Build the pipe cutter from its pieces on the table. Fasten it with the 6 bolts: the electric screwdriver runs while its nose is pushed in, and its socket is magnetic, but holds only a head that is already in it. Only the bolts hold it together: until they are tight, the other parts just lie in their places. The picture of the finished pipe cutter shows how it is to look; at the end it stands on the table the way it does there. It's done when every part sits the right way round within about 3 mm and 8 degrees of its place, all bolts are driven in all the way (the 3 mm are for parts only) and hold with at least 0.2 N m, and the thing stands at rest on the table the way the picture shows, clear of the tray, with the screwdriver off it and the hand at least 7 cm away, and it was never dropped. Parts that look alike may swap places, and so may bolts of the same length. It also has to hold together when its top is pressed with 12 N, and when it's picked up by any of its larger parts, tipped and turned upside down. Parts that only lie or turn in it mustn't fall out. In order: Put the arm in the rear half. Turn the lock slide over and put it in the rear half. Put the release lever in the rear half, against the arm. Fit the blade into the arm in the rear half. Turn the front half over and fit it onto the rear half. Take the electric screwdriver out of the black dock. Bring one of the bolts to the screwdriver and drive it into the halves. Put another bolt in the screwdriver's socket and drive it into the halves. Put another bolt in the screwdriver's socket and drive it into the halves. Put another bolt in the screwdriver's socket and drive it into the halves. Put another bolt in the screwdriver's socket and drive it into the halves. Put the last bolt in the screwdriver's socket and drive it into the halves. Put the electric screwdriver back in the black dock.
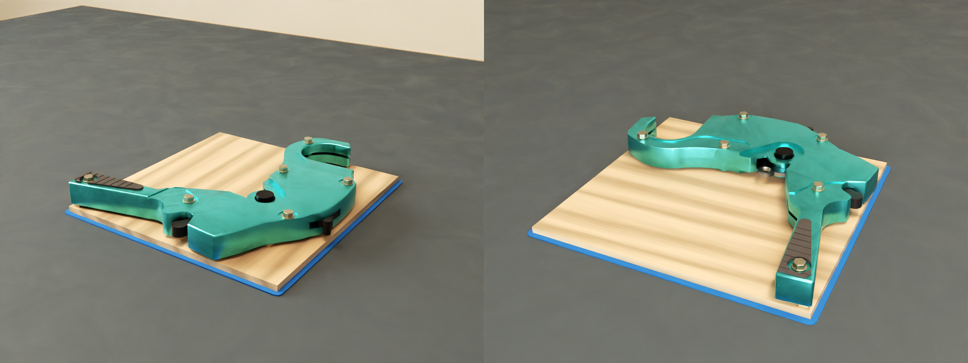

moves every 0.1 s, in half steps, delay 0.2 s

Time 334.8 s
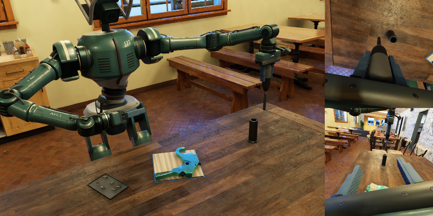C523 R469611511586499551548466419073e351589495 L609609570500600500414500449036e558571621

hold
hold
hold
hold
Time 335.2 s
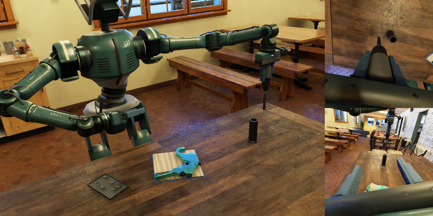C523 R469611511586499551548466419073e351589495 L609609569500600500414500449036e557571621

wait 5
R498502500498500500500 L494498499
R496506498492498501500 L477498491500500502500
R491512495484494502500 L456496483499500506500
R487520490474490505500 L434494472499500508500
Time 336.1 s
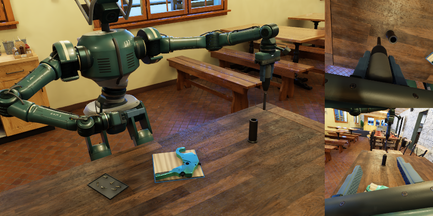C523 R469612511586500551548465419073e351589495 L608609569500600500414500449036e557571622

R482528486464488506500 L417492466499500510500
R478532487457486507500 L408492459499500512500
R476538485453486508500 L406492455499500512500
R478540483453486508500 L406492453499500512500
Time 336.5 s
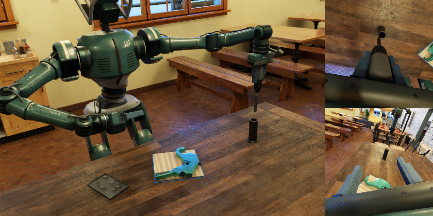C523 R466617508582514556555451432073e351584494 L593608563494600499414495449036e557573623

R479540478453484508500 L404490453500500514500e500502484
R477540479453484510500e503472494 L406488453500500514500
R475538479451484510497 L408484455499500512500
R477534479453484508500 L412486456497500512500
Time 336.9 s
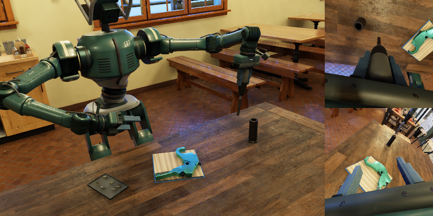C523 R460626504573541555565433463073e351579493 L571607551484599499415486449036e557574620

R477538477453482508493 L417492462497500512500
R477540479455480509500 L425496463499500510500
R478542481455478511495 L427500464499500510500
R475544477459474513500 L429504466499500510500
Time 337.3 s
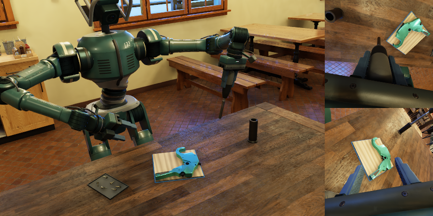C523 R456633500565560547570429492064e352574492 L556605544477597498416479449036e557575614

R473546473461470515495 L434506468499500508500
R471548475464468516500 L438510467499500508500
R471550479468466516490 L438514467499500508500
R473548477470464518500 L440514469499500508500
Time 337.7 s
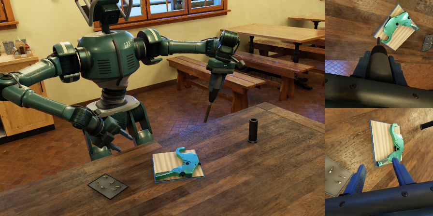C523 R450644494548580537574441531054e356571491 L540607535471596497418473450036e556578608

R473548475470462520488 L440512471499500508500
R475548477470462520500 L438514473499500510500
R473548479472462519488e541490491 L439514475499500508500e491508475
R473546479472464519500 L438514473499500508500
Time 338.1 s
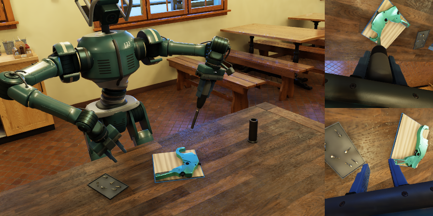C523 R445654489528592528568461562033e363570489 L527611529465594497420468450036e554581602

R475546477470462520489 L436512471499500508500
R475546475470462520500 L434514470499500508500
R477542475472464517494e528510497 L436512469499500508500
R479540480478470515500e518524498 L436514471499500508500e482514466
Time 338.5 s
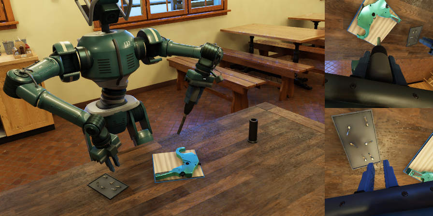C523 R439664484508599513551485585014e372569487 L513614522460591496422463450036e551584595

R486538488483478512500e512530499 L440510473499500508500
R495530493491490505500 L451504480499500506500e485502478
R498526500e508516501 L466508488500500504500
L483498492498500502500
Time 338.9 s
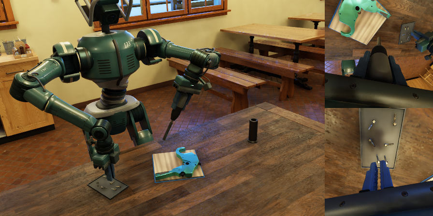C523 R436672481499600501537499593007e375574487 L502617517455589496423459450036e548587588

hold
hold
hold
hold
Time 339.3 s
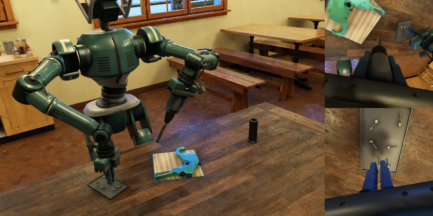C523 R437674481499600501537500593007e376575487 L499617516454589495424458450036e547586588

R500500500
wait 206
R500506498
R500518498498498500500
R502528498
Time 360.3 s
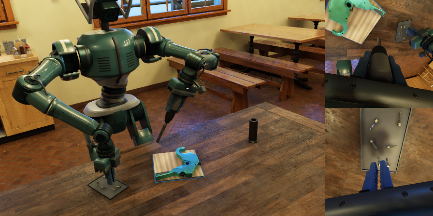C523 R437674481499600501537500593007e376575487 L499617516454589495424458450036e547586588

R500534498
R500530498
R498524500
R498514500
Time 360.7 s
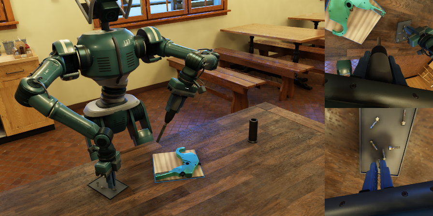C523 R437680480499600500536500593007e378579488 L499617516454589495424458450036e547586588

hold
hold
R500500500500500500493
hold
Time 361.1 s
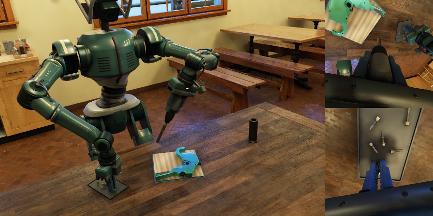C523 R436682480499600500536500593007e378580488 L499617516454589495424458450036e547586588

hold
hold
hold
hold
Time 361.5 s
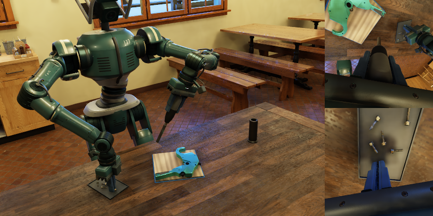C523 R437682480499600500536500593002e378580488 L499617516454589495424458450036e547586588

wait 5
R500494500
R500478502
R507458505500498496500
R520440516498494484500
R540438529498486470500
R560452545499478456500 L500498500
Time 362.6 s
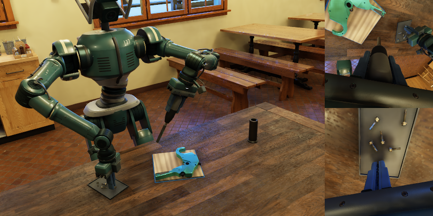C523 R438674482504600499534499594002e375576487 L499617516454589495424458450036e547586588

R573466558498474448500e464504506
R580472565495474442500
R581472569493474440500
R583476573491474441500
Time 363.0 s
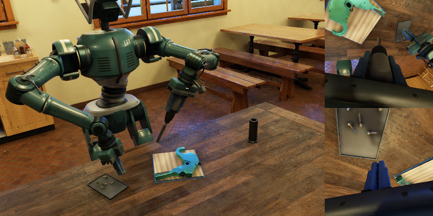C523 R452666493538592501516492598002e367576488 L499617516454589495424458450036e547586588

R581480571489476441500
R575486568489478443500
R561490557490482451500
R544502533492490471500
